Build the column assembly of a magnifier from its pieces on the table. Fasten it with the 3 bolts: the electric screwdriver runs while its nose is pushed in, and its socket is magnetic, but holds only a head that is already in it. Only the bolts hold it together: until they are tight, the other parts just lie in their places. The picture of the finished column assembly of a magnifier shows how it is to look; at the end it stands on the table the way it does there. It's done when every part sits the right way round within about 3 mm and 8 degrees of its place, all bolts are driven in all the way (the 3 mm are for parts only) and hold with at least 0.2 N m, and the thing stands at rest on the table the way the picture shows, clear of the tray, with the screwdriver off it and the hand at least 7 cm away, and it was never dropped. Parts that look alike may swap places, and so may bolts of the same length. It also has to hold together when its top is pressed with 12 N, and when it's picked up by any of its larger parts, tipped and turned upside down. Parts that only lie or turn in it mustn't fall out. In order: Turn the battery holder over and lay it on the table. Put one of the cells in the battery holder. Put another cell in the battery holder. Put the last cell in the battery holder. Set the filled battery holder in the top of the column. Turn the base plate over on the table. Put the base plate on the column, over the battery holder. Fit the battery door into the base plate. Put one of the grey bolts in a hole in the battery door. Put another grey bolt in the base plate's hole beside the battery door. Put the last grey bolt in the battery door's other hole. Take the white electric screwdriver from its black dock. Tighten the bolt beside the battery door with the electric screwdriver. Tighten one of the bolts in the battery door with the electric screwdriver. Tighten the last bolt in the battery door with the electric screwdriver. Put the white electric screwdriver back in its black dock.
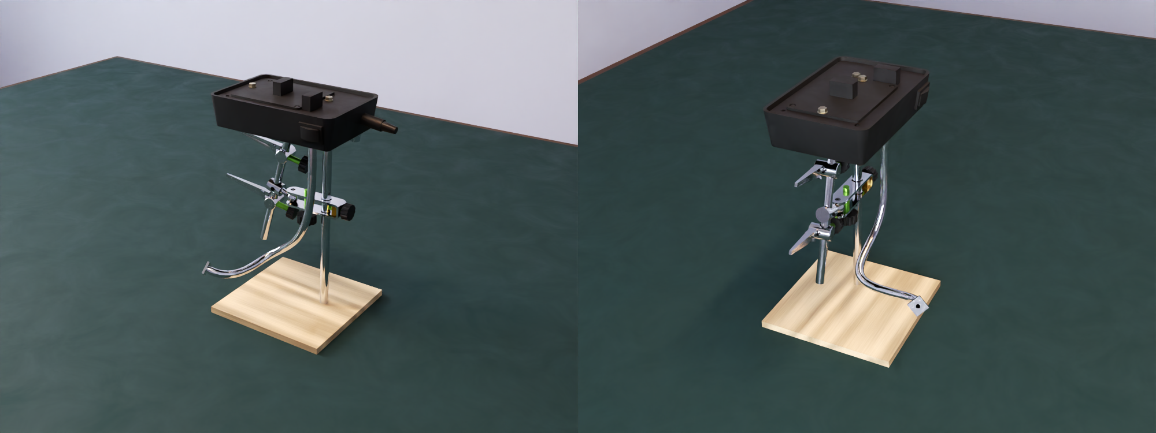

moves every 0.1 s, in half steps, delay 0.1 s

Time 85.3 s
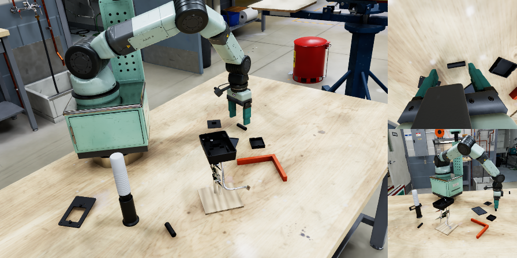C529 R527673569500600500555500417076e488555528

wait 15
R502500500500500500503
R502502498
R502504496500500500497
R504510494
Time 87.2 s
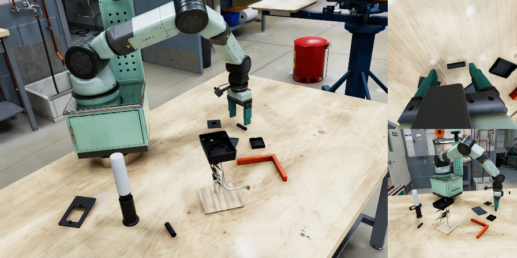C529 R527673569500600500555500417079e488556528

R506514492
R506518492500500500497
R506518492500500500497
R502516496500500500497
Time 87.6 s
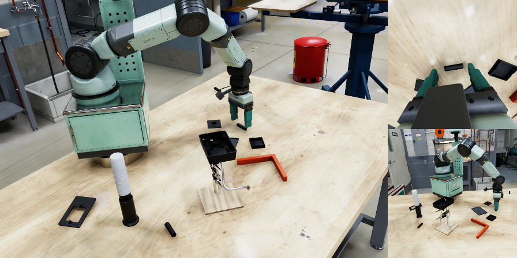C529 R528677568500600500555500417073e489559527

R502512498500500500497
R500506500500500500497
R500502500500500500497
R500500500500500500497
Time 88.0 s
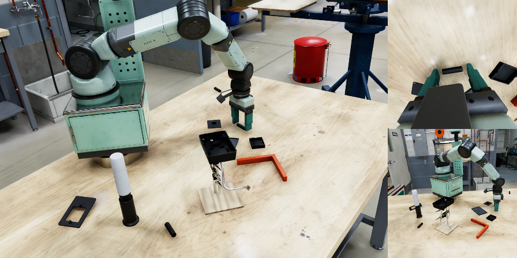C529 R529679567500600500555500417067e490560527

R500500500500500500497
R500500500500500500497
R500500500500500500497
R500500500500500500497
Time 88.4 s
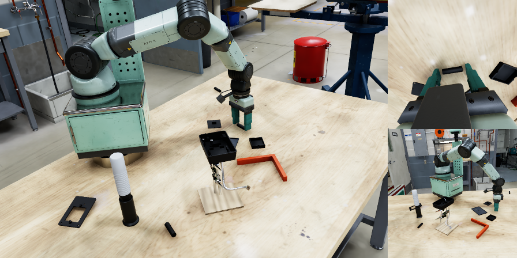C529 R529679567500600500555500417061e490560527

R500500500500500500497
R500500500500500500497
R500500500500500500497
R500500500500500500497
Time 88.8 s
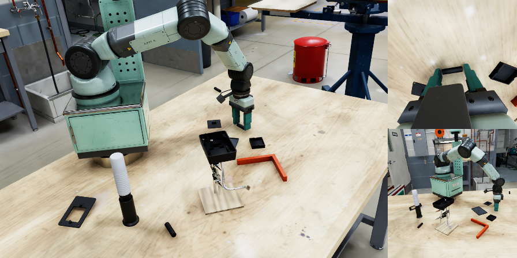C529 R529679567500600500555500417055e490560527

R500500500500500500497
R500500500500500500497
R500500500500500500497
R500500500500500500497
